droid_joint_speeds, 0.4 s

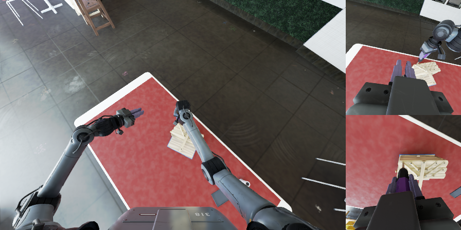R joints 18 -8 -22 69 12 -90 28, 505 -57 307, -1 0 -100, -28 -96 0, 31. L joints -4 45 -9 118 -43 -16 46, 480 190 504, 60 -60 -53, -71 -71 0, 13. Torso joints 778. Base. Head 0 69. Camera 216 0 1125, 36 0 -93, 0 -100 0

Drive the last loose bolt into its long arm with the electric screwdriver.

[-0.01, 0.00, 0.01, -0.01, 0.00, 0.01, 0.00, 0.77, 0.00, 0.00, 0.00, 0.00, 0.00, 0.00, 0.00, 0.86, 0.000, 0.000, 0.000, 0.000, 0.00, 0.00]
